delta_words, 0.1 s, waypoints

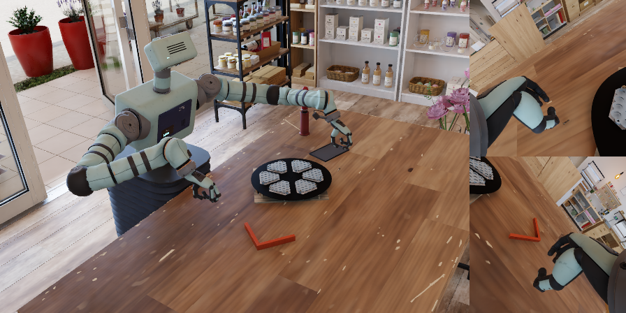R -148 859 1279, 0 100 0, 89 0 -45, 18, tips 14 18 91, 14 60 92, 5 36 62. L 352 908 1666, -16 97 -20, -86 -4 50, 6, tips 15 -26 91, 15 -53 92, 5 -37 62. Base. Camera 1007, -3 48 88, 100 7 0

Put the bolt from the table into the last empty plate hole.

R left 1 near 1 ccw 1 close 1t500500500m500500499 L left 1 up 1 near 2 tipaway 0 close 1t500500500i500500500m500500500 B500525500
